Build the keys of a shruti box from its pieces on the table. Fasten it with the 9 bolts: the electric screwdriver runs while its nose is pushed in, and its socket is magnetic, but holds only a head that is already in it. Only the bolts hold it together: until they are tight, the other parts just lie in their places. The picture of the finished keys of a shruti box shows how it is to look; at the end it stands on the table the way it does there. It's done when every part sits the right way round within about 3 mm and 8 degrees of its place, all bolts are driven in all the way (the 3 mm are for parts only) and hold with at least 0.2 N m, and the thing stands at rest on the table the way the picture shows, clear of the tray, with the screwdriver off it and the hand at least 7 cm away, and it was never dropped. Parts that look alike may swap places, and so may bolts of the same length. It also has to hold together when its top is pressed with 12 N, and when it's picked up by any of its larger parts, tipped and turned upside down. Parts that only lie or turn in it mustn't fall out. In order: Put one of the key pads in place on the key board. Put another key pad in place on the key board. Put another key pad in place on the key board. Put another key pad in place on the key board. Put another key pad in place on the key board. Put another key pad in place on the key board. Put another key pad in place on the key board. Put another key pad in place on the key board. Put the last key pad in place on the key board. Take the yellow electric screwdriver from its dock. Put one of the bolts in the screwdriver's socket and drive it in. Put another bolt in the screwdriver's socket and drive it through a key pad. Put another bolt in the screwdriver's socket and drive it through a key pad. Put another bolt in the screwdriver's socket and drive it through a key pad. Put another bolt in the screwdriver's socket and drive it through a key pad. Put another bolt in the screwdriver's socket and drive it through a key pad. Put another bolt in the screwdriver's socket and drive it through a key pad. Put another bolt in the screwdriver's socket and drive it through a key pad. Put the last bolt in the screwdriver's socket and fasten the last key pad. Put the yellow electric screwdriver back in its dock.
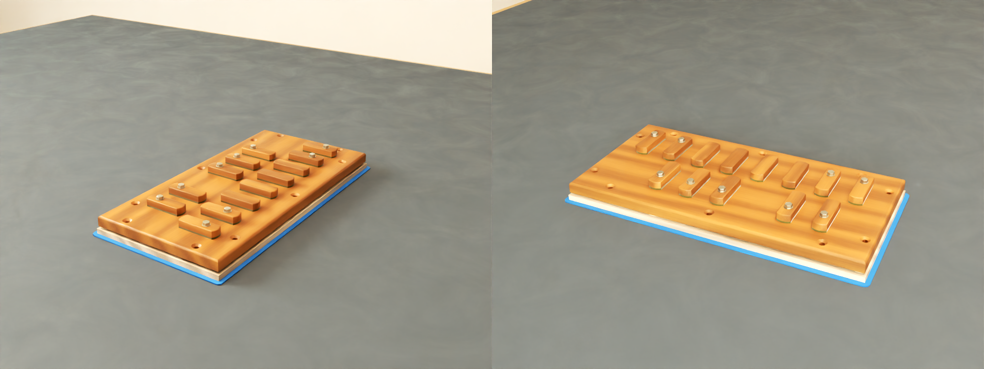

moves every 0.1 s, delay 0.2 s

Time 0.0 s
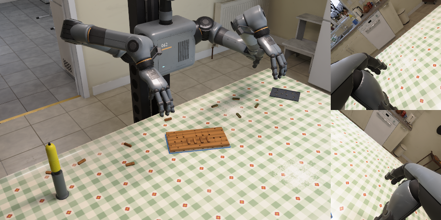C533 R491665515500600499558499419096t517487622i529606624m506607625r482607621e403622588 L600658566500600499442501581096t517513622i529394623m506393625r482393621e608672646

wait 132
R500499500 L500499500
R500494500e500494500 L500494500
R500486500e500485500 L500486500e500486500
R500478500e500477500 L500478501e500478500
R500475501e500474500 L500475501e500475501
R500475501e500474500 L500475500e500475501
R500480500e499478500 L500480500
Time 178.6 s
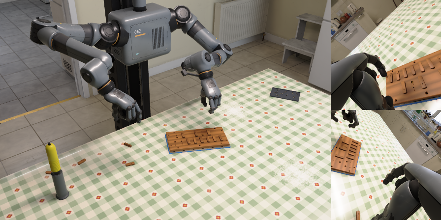C533 R460689514500600500598499479045t517505621i527590625m506544575r487540567e375624581 L548704571501600496456503590026t517483608i527425608m506456573r487460565e572685672

R498551491500475500500t500503493i500496493 L536478527501494500500
R499550492499479500500t500504493i500496493 L536479528501495500500i500499500
R499550494499486500500t500504494i500496493 L535478529500495500500
R499549495499492500500t500506500i500493498m500500499r500500499 L535477529500494500500
R499542497t501513498i499487496m500500497r500500497e511520494 L536478528501494500500
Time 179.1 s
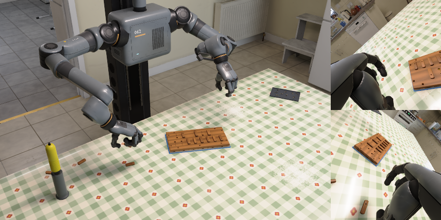C533 R459716510501600500598499520032t517513609i527580612m506544575r487540567e384645569 L567692586501600497447503585027t518483608i527424609m506456575r487460567e579680687

R500532499t500500499i500500499m500500499r500501500 L536479527501494500500t500501500i500499500
R500517500m500500501r500500501 L536479528501494500500
R500506501 L536479529501495500500
L536478530500495500500
L535479530500494500500
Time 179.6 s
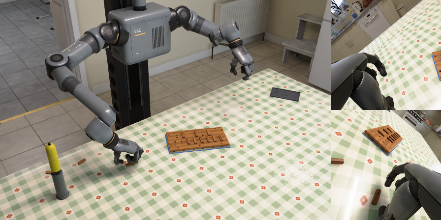C533 R459730509501600499597499523028t517515608i527577609m506544575r487540567e387652568 L587681602501600497439502579028t517484608i527423609m506456575r487460567e582673701

L535479529501494500500
L535480528501494500500
L535480527501494500500
L535478527501494500500t500501500i500499500
L535477527500495500500
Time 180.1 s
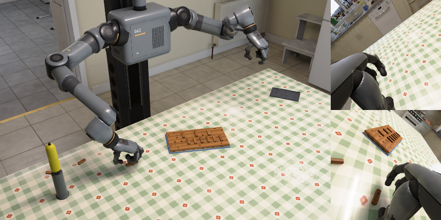C533 R459730509501600499597499523030t517515608i527578609m506544575r487540567e387652568 L605670617500600498430502572028t517484608i527423609m506456575r487460567e582668711

L536479526500495499500
L536481527501494499500
L535482527501494500500
L528492523500496500500
L520501517
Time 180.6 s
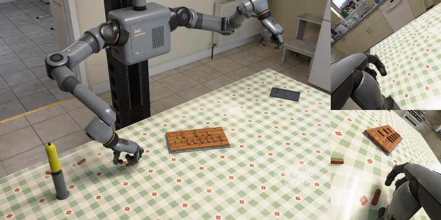C533 R459730509501600499597499523030t517515608i527578609m506544575r487540567e387652568 L625659632500600498424501564029t517485608i527422609m506456575r487460567e582663716

L510504509
L503501503
hold
hold
hold
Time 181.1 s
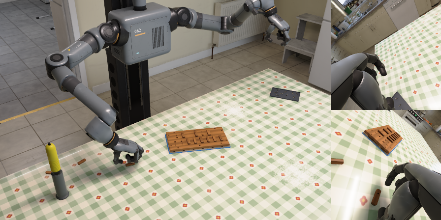C533 R459730509501600499597499523030t517515608i527578609m506544575r487540567e387652568 L630659636501600498423502563029t517485608i527422609m506456575r487460567e581664718

hold
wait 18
R500501501500501500500
R500503502500502500500
R500504503500503500500
R501504503500504500500
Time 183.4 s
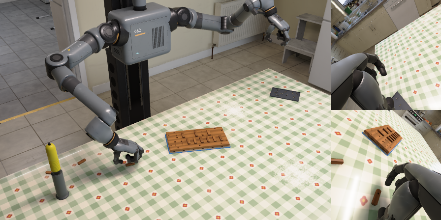C533 R459731510501600499598499521030t517515608i527578609m506544575r487540567e387652568 L630659636501600498423502563029t517485608i527422609m506456575r487460567e581664718

R501505503500503500500
R501505502500503500500
R501505503500503500500
R500505502500503500500
R500505501500502500500
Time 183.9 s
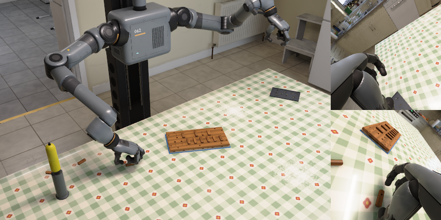C533 R460734511501600499599499515030t517515608i527578609m506544575r487540567e386652569 L630659636501600498423502563029t517485608i527422609m506456575r487460567e581664718

R500505500
R500505500
R500505500
R501505500
R500505501
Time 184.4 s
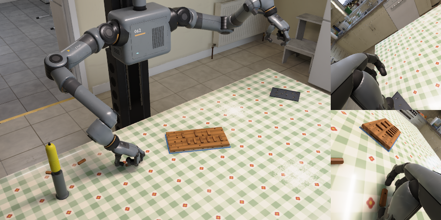C533 R460736511501600499599499513030t517514608i527578609m506544575r487540567e386653569 L630659636501600498423502563029t517485608i527422609m506456575r487460567e581664718

R500505501
R500500500
hold
hold
hold
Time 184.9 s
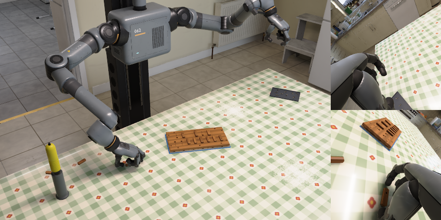C533 R460737511501600499599499514030t517514608i527578609m506544575r487540567e386653569 L630659636501600498423502563029t517485608i527422609m506456575r487460567e581664718

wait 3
Rt500503500i500497500
Rm500500499r500500499
R500501501t500506499i500495498m500500497r500500497
Rt500509498i499491497
Rt501511498i499489497m500500497r500500497
Rt501510498m500500497r500500497
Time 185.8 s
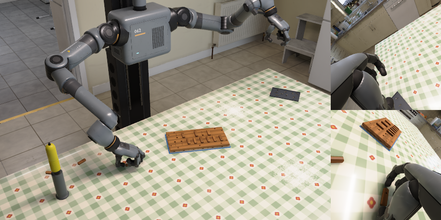C533 R460737512501600499599499514024t517518608i526574608m506544573r487540565e386653569 L630659636501600498423502563029t517485608i527422609m506456575r487460567e581664718

Rt501509498i500493498m500500497r500500497
Ri500492498m500500497r500500497
Rt501509498i499491498m500500497r500500497
Rt501510497i499490497m500500497
Rm500500497r500501497
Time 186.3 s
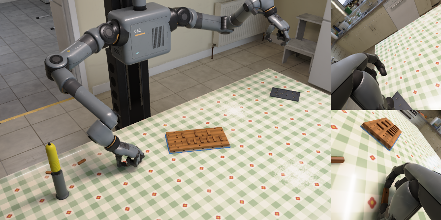C533 R460737512501600499599499514018t517523607i526571608m506544569r487540561e386653569 L630659636501600498423502563029t517485608i527422609m506456575r487460567e581664718

R499499500m500500497
R499496500m500500497
R500492500m500501498r500501499
R500489500
R500488500r500501499
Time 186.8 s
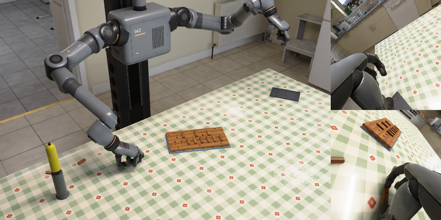C533 R460736512501600499599499514017t516523607i526570608m506544564r487541557e385652569 L630659636501600498423502563029t517485608i527422609m506456575r487460567e581664718

R501490500
Rt503510497
hold
hold
hold
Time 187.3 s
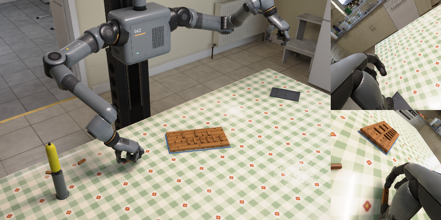C533 R460732512501600499599499514018t516523608i526570608m506545564r486542556e385650569 L630659636501600498423502563029t517485608i527422609m506456575r487460567e581664718

hold
hold
hold
hold
hold
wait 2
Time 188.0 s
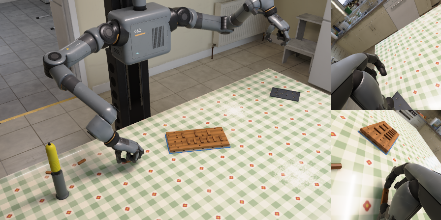C533 R460732512501600499599499514018t517523608i526570608m506545564r486542556e385651569 L630659636501600498423502563029t517485608i527422609m506456575r487460567e581664718

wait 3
Ri499490496
R500499500
R502491502
R505481504500499500500
R512472510500494500500
R519468516500488500500
R526474521500481501500
R531485525500474501500
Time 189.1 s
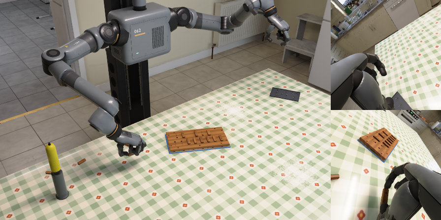C533 R465721516501600499597499522018t517523608i526570608m506545564r486542556e384647569 L630659636501600498423502563029t517485608i527422609m506456575r487460567e582664718

R533494527500471501500e524511486
R532497527500471501500
R532498527500471501500
R532499528500471500500
R532500527500471500500
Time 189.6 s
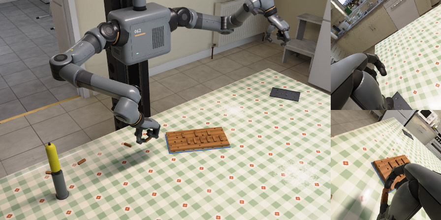C533 R482717530500600498573501568018t517523608i526570608m506545564r486542556e397652563 L630659636501600498423502563029t517485608i527422609m506456575r487460567e582664718

R532500526499471500500e538509489
R532500526499471501500
R532502528499471501500
R531509528500474500500
R529519525500479500500
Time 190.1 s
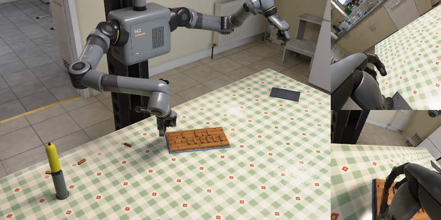C533 R500717545500600497527502596018t517523608i526570608m506545564r486542556e417658558 L630659636501600498423502563029t517485608i527422609m506456575r487460567e582664718

R521525519500486500500
R512526511
R505518505e506505502
hold
R500500500
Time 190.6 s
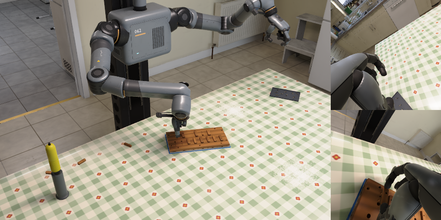C533 R509728554501600498505502600018t517523608i526570608m506545564r486542556e430664559 L630659636501600498423502563029t517485608i527422609m506456575r487460567e582664718

hold
hold
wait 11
R500501500
R499504500500503500500
R499506500500506500500
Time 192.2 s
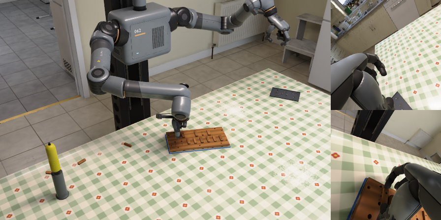C533 R510728554501600498506502600018t517523608i526570608m506545564r486542556e430664559 L630659636501600498423502563029t517485608i527422609m506456575r487460567e582664718

R499506500
R500505500
R500504500
Rt503510497
R499502501
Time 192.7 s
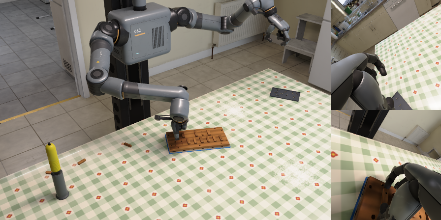C533 R509731553501600497511502599018t517523608i526570608m506545564r486542556e429665559 L630659636501600498423502563029t517485608i527422609m506456575r487460567e582664718

R499502501
Rt502510497
hold
hold
hold
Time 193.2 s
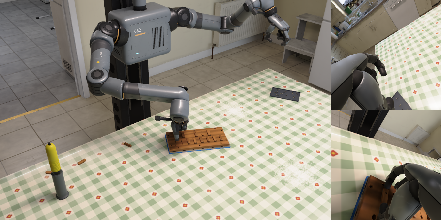C533 R509732554501600497511503599018t517523608i526570608m506545564r486542556e429665559 L630659636501600498423502563029t517485608i527422609m506456575r487460567e581664718

R500501500
hold
hold
hold
hold
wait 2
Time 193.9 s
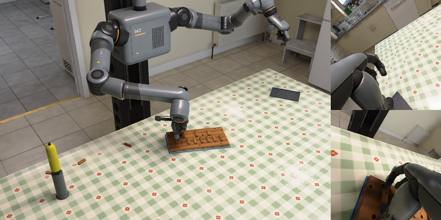C533 R509732554501600497511502599018t517523608i526570608m506545564r486542556e429666559 L630659636501600498423502563029t517485608i527422609m506456575r487460567e582664718

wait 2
Rt501505499i499495498
Rt500499500i500500501
Ri500501500
R499501500500501500500t500498500i500502500
Rt500497500i500503500
Rt500496500i500504500m500500501r500500501
Rm500499505r500499505
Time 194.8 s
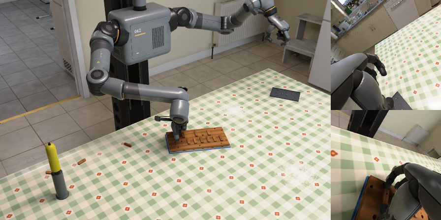C533 R509732554501600497512502599021t517521608i526572608m506545564r486542556e429666559 L630659636501600498423502563029t517485608i527422609m506456575r487460567e582664718

Rm500500506
Rm500500506r500499505
Rm500500506r500499505
Rm500499505r500499505
hold
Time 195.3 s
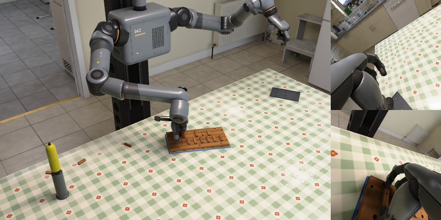C533 R509732554501600497512502599025t517518608i527575609m506544571r487541562e429666559 L630659636501600498423502563029t517485608i527422609m506456575r487460567e582664718

Rm500500502r500500502
Rr500500501
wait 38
R500497500
R497486499
R493473497
R484463494500502500500
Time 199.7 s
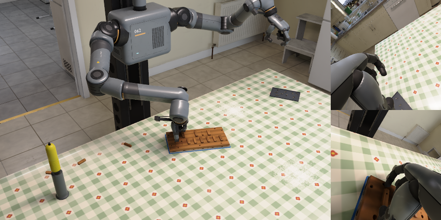C533 R509731554501600498512502599025t517518608i527575609m506544575r487540566e428665559 L630659636501600498423502563029t517485608i527422609m506456575r487460567e582664718

R475461492500504500500t500499500i500501501
R465470487501507500500e464479499
R458482483501510500500i500501500
R453491480501512501500
R451498481501512501500t501499500
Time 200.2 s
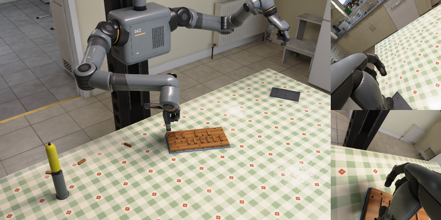C533 R496714549501600497520502598026t517517608i527575609m506544575r487540566e411655558 L630659636501600498423502563029t517485608i527422609m506456575r487460567e581664718

R451500481501512500500
R450501482501512500500i500501500
R450500482501512500500
R450499483501512500500e470478516
R451499483500513500500
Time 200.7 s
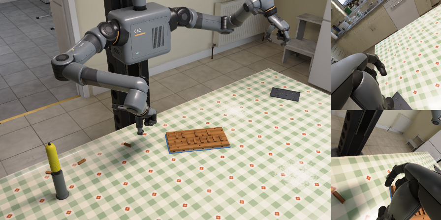C533 R470713539501600498541501591027t518516608i527576609m506544575r487540566e390647566 L630659636501600498423502563029t517485608i527422609m506456575r487460567e581664718

R452501483500513501500t500499500i500501500
R452501482501512500500
R451501481501512500500
R451501480501512500500
R452501480500512500500
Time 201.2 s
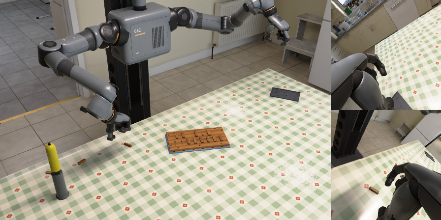C533 R443713529501600499561500579028t517515608i527577609m506544575r487540566e378637574 L630659636501600498423502563029t517485608i527422609m506456575r487460567e581664718

R452504480500512500500
R454509481501511500500
R461522485501508500500
R470534489500506501500
R481536493e505517494
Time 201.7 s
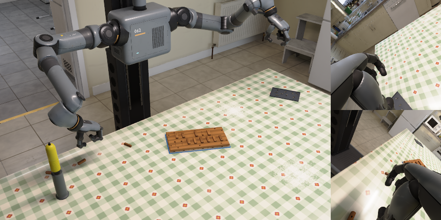C533 R418716518502600500577499564029t517515608i527577609m506544575r487540566e376637577 L630659636501600498423502563029t517485608i527422609m506456575r487460567e581664718

R492530497
R498517499
hold
R500500500
hold
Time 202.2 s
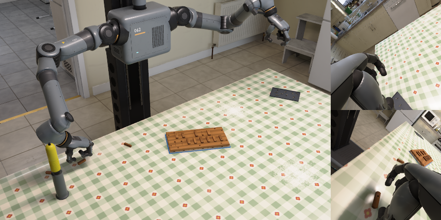C533 R411730516501600500579499561029t517515608i527577609m506544575r487540566e378643575 L630659636501600498423502563029t517485608i527422609m506456575r487460567e581663718

hold
hold
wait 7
R500502501
R499504501
R499506501
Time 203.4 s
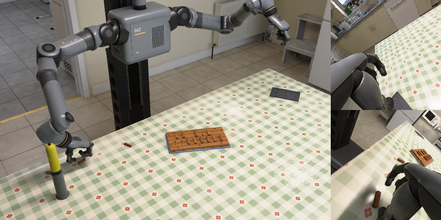C533 R411730516500600500579500561029t517515608i527577609m506544575r487540566e377643575 L630659636501600498423502563029t517485608i527422609m506456575r487460567e581663718

R499505501
R499504501
R499504501
R499505501
R499505501
